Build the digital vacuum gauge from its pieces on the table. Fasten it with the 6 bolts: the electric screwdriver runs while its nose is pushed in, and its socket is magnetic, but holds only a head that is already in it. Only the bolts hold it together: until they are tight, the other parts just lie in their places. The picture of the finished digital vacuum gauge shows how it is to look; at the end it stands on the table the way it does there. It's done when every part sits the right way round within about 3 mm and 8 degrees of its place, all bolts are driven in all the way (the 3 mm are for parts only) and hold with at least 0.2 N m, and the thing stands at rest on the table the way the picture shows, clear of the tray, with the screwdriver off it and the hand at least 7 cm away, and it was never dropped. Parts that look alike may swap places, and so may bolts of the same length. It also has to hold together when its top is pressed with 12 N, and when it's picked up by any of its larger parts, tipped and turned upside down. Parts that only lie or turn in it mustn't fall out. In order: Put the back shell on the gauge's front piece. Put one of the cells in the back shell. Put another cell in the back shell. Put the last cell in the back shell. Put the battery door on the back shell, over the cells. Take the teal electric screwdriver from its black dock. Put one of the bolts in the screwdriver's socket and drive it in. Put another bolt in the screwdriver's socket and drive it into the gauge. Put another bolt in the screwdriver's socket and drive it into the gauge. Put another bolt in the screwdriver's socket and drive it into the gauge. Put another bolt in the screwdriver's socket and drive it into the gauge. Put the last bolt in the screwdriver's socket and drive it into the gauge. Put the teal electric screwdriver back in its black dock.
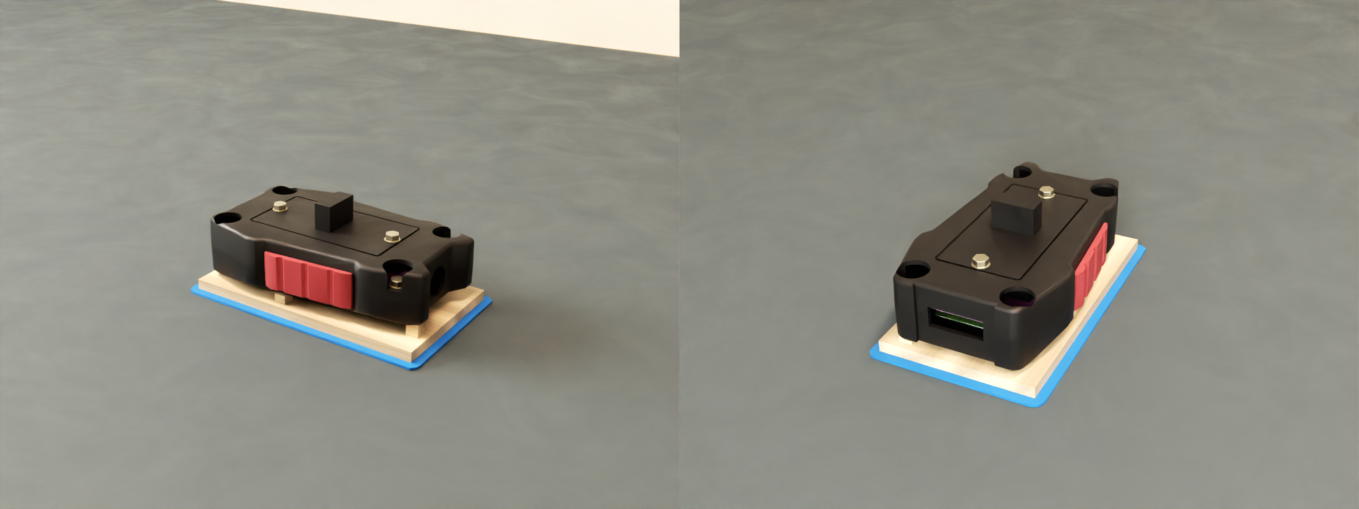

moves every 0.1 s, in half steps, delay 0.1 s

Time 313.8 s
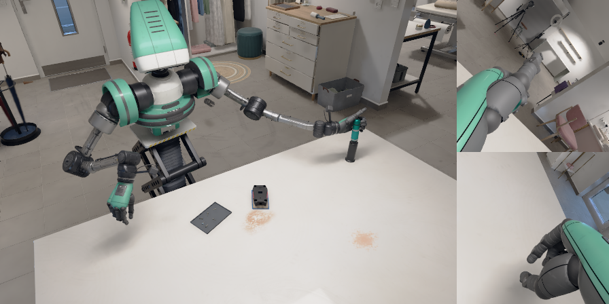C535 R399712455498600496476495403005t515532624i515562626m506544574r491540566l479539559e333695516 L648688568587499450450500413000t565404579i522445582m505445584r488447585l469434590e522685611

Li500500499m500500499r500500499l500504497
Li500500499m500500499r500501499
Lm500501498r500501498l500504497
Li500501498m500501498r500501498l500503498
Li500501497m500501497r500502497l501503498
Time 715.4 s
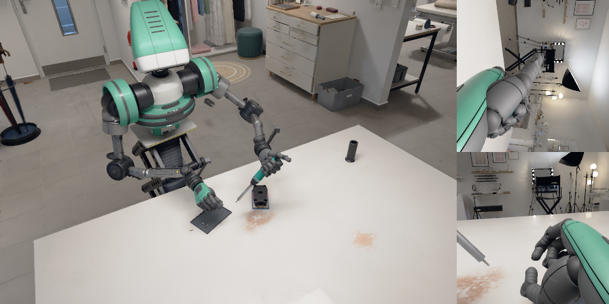C535 R483724478574559468500452412004t518533606i518560608m506544574r490541563l479540557e365717536 L525670482458457420427464558000t566405580i522463568m505465568r489470563l473462570e521687618

R487468487500464500500r500500502l500500502 L486472508512500455500
R485466488500460500500 L485484507511498453500
R487466490500460500500l500499501e442442409 L483496506511498453500
R490470492500462500500r500499501 L485506507514498454500
R490472492500466500500 L484514505513500457500
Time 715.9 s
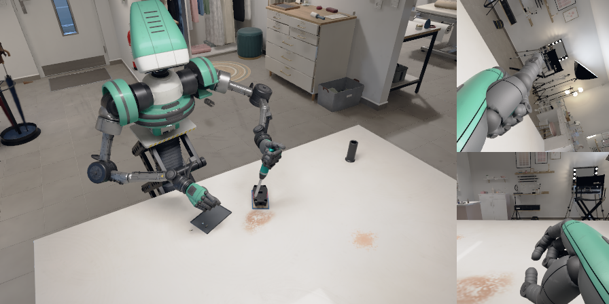C535 R481716476580559493529452417004t518533606i518561608m506544574r490541565l478539560e351705516 L521668484448485416416490554000t566405580i522463568m505465568r489470563l473462570e530670620

R491478494502476499500 L488522503510500466500
R493486497502484499500 L488530503507500477500
R497494499 L492530502504500488500
L495524503
L498514501
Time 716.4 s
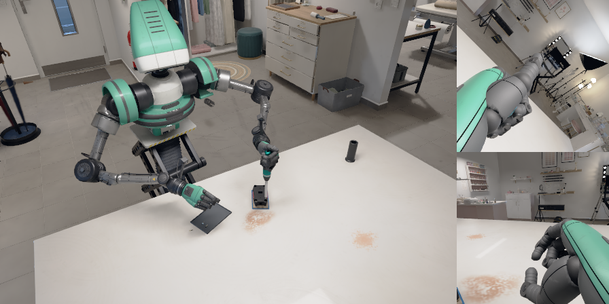C535 R480713476581559504539452421004t518533606i518561608m506544574r490540566l478539560e348698509 L518676485447500415415503553000t566405580i522463568m505465568r489470563l473462570e530669620

hold
L500498500501500497500i500499496
hold
L499498503502500499500
Li500498495m501498495
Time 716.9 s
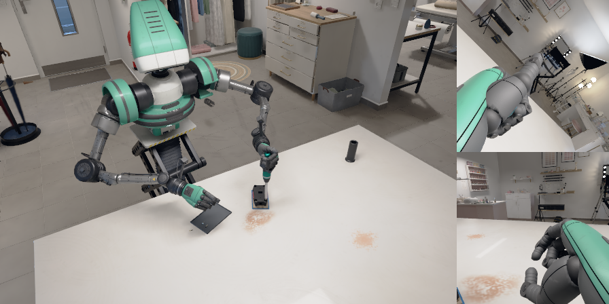C535 R480713476581559504539452421004t518533606i518561608m506544574r490540566l478539560e348698509 L518677485447500415416503553000t566405580i522463567m505465568r489470563l473462570e530669620

hold
L500498500
Ll500500498
Lm500498495
hold
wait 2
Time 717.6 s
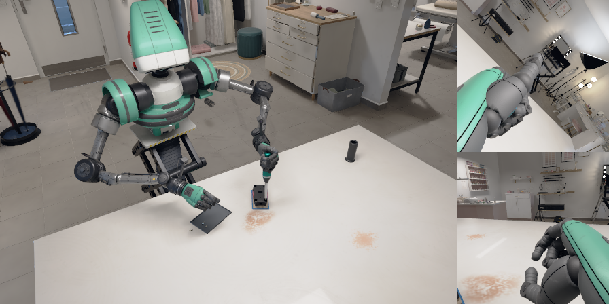C535 R480713476581559504539452421004t518533606i518561608m506544574r490540566l478539560e348698509 L518677485447500415416503553000t566405580i522463567m505465568r489470563l473463570e530669620

hold
hold
hold
hold
hold
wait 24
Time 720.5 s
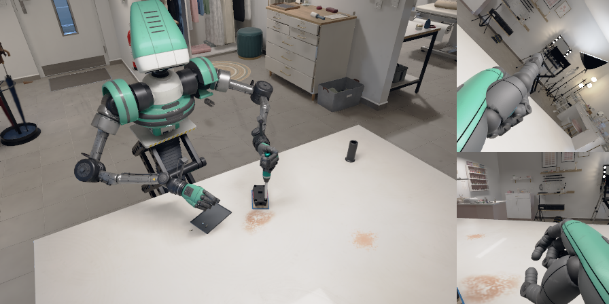C535 R480713476581559504539452421004t518533606i518561608m506544574r490540566l478539560e348698509 L518677485447500415416503553000t566405580i522463567m505465568r489470563l473463570e530669620

hold
hold
hold
hold
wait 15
L499500503
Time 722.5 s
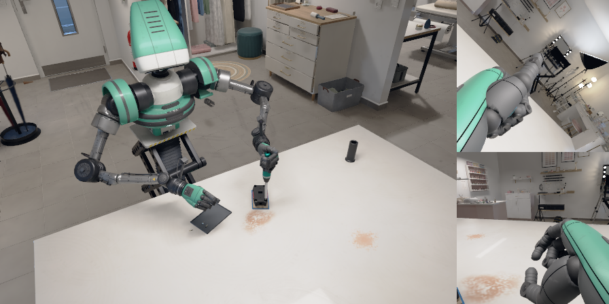C535 R480713476581559504539452421004t518533606i518561608m506544574r490540566l478539560e348698509 L518677485447500415416503553000t566405580i522463567m505465568r489470563l473463570e530669620

L499502503
L499504503
L498506501
L500508500
L502510499
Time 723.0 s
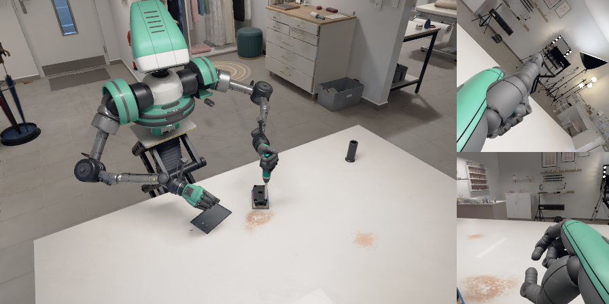C535 R480713476581559504539452421004t518533606i518561608m506544574r490540566l478539560e348698509 L518678485447500416416503553000t566405580i522463567m505465568r489470563l473463570e530670621

L500508500
L500506500
hold
L499502503
L499500503
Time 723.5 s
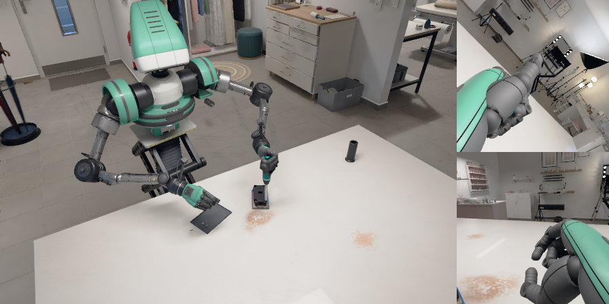C535 R480713476581559504539452421004t518533606i518561608m506544574r490540566l478539560e348698509 L518680485446500416416503553000t566405580i522463567m505465568r489470563l473463570e529671620

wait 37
L500498500
hold
L500500500
L501500502
hold
L499498503
hold
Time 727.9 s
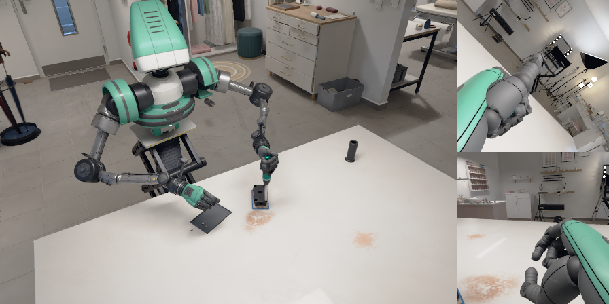C535 R480713476581559504539452421004t518533606i518561608m506544574r490540566l478539560e348698509 L519680485447500415416503553000t566405580i522463567m505465568r489470563l473463570e529672621

L498498501
L497500499
L499500498
hold
hold
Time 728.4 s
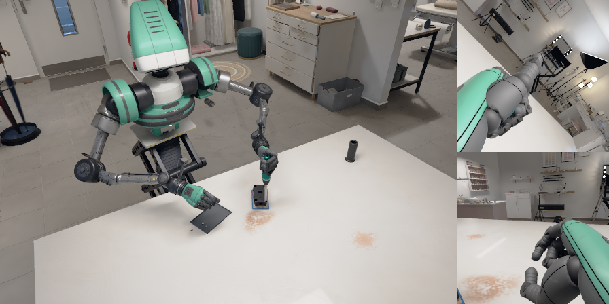C535 R480713476581559504539452421004t518533606i518561608m506544574r490540566l478539560e348698509 L518680485447500415416503553000t566405580i522463567m505465568r489470563l473463570e529672620

hold
hold
L501498502
hold
hold
Le493520504
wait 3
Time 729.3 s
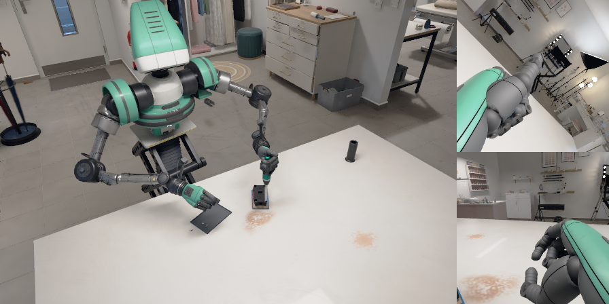C535 R480713476581559504539452421004t518533606i518561608m506544574r490540566l478539560e348698509 L519680485447500416416503553000t566405580i522463567m505465568r489470563l473463570e528675621

L498498501
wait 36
L501500502
hold
L499498503
L498498501
L497500499
L499500498
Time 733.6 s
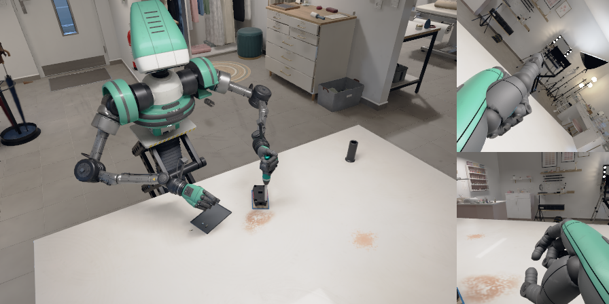C535 R480713476581559504539452421004t518533606i518561608m506544574r490540566l478539560e348698509 L518680485447500415416503553000t566405580i522463567m505465568r489470563l473463570e528675621

L502500499
L503498501
L502500503
hold
L498498501
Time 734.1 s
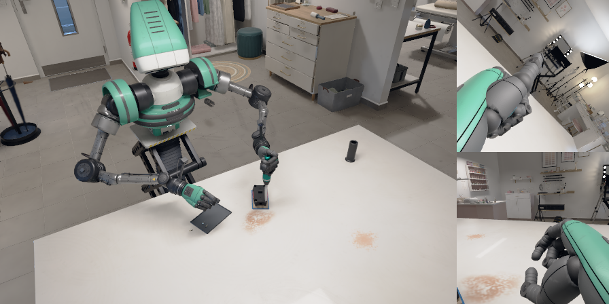C535 R480713476581559504539452421004t518533606i518561608m506544574r490540566l478539560e348698509 L519681485447500415416503553000t566405580i522463567m505465568r489470563l473463570e528675621

hold
hold
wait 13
L498502501
L498506501
L501508502
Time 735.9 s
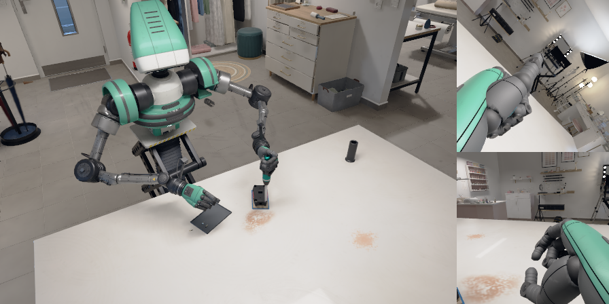C535 R480713476581559504539452421004t518533606i518561608m506544574r490540566l478539560e348698509 L518681485447500415416503553000t566405580i522463567m505465568r489470563l473463570e528676621

L501506502
L500506500
L500508500
hold
L501508502
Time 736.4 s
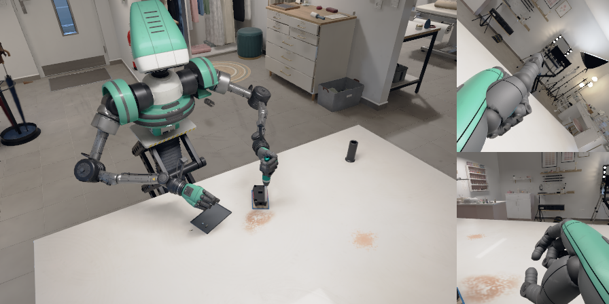C535 R479713476581559504539452421004t518533606i518561608m506544574r490540566l478539560e348698509 L518682485446500416416504553000t566405580i522463567m505465568r489470563l473463570e527676621

hold
L501508502
hold
hold
hold
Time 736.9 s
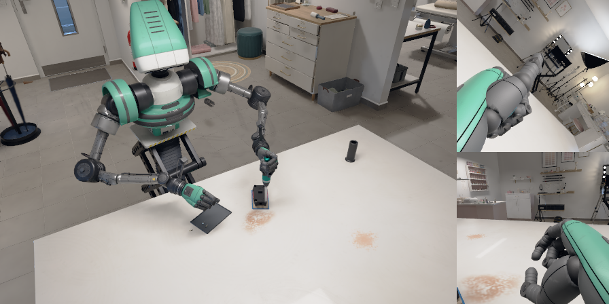C535 R479713476581559504539452421004t518533606i518561608m506544574r490540566l478539560e348698509 L518682485447500415416504553000t566405580i522463567m505465568r489470563l473463570e527676621

L500508500
hold
hold
L503508501
hold
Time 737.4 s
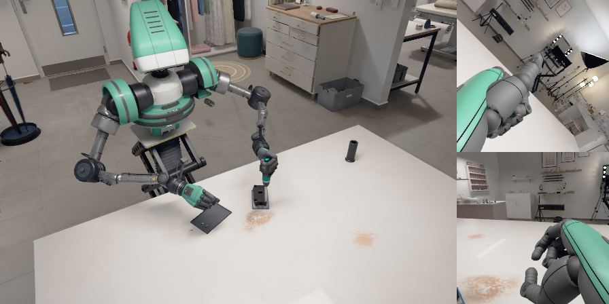C535 R479713476581558504539452421004t518533606i518561608m506544574r490540566l478539560e348698509 L518683485447501415416504553000t566405580i522463567m505465568r489470563l473463570e527677621

hold
Ll500500498
L501508502
hold
hold
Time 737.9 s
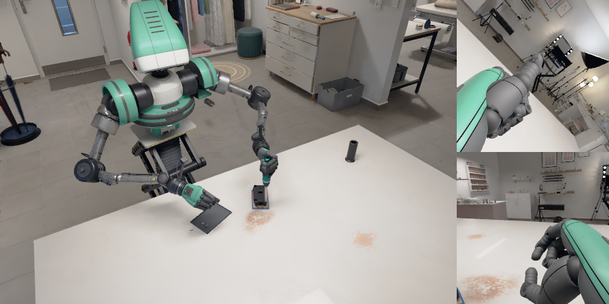C535 R479713476581558504539452421004t518533606i518561608m506544574r490540566l478539560e348698509 L518683485447501415416504553000t566405580i522463567m505465568r489470563l473463570e527677621

hold
L500508500
hold
L501510502
hold
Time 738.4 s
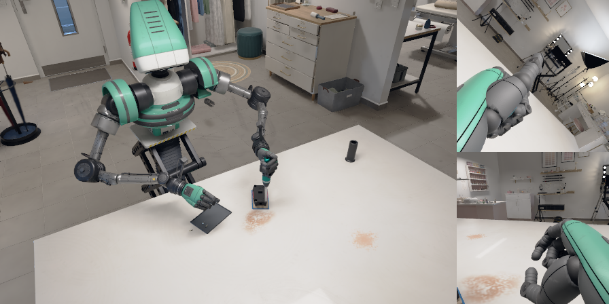C535 R479713476581559504539452421004t518533606i518561608m506544574r490540566l478539560e348698509 L518683485447501415416504553000t566405580i522463567m505465568r489470563l473463570e527677621

hold
hold
hold
hold
hold
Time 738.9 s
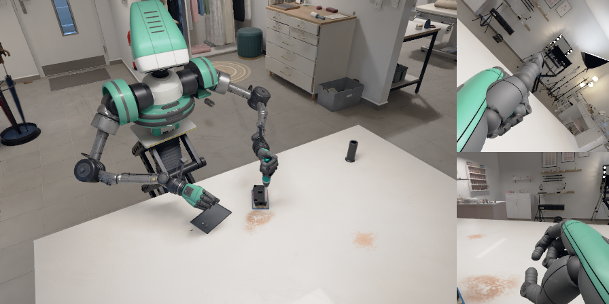C535 R479713476581559504539452421004t518533606i518561608m506544574r490540566l478539560e348698509 L518683485447500415416504553000t566405580i522463567m505465568r489470563l473463570e527677621

L500510500
hold
hold
hold
hold
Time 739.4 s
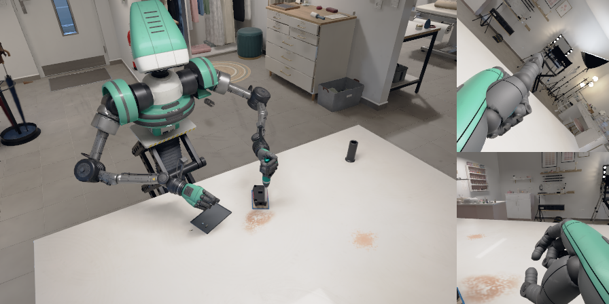C535 R479713476581558504539452421004t518533606i518561608m506544574r490540566l478539560e348698509 L518683485447501415416504553000t566405580i522463567m505465568r489470563l473463570e527677621

hold
hold
hold
hold
L501510502
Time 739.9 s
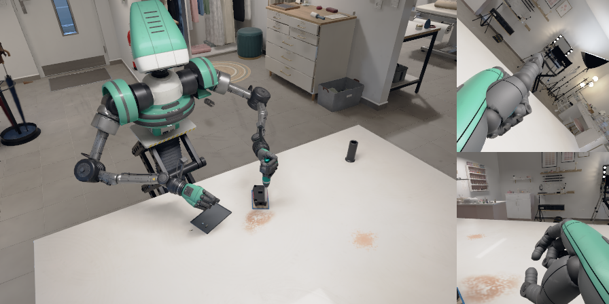C535 R479713476581558504539452421004t518533606i518561608m506544574r490540566l478539560e348698509 L518683485447501415415504553000t566405580i522463567m505465568r489470563l473463570e527677621

hold
hold
Li500499495m500498494
hold
hold
